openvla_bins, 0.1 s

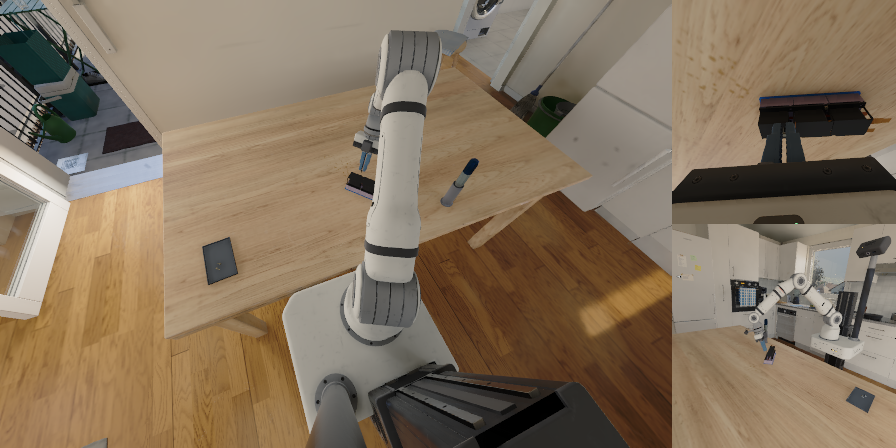R 105 -220 893, -18 74 65, 89 40 -21, 5. Base. Camera 1504, 0 -51 -86

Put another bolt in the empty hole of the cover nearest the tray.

131 130 134 126 129 129 10 128 128 128
